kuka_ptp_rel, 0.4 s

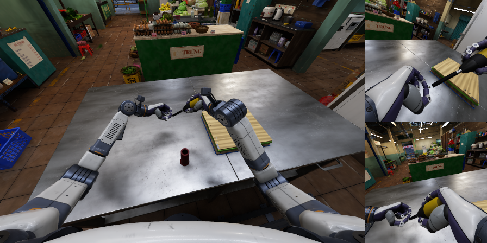R joints 30 19 -28 124 21 -76 72, 557 -29 226, 26 69 -67, 96 -23 14, 27, tips 16 24 124, 23 65 125, 6 67 125, -10 43 56, -22 42 51. L joints 34 26 -26 87 81 -62 18, 590 61 119, -28 -77 -58, -94 34 0, 0, tips 18 -40 106, 19 -53 107, 7 -45 64, -10 -42 58, -22 -41 52. Torso joints 648. Base. Head 0 48. Camera 129 0 598, 67 0 -74, 0 -100 0

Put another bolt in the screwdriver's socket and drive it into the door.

R: GRIP(11.7)
R: SET_thumb({thumb_x -0.5, thumb_y 1.0, thumb_z 0.0})
R: SET_index({index_x 0.2, index_y 1.0, index_z 0.0})
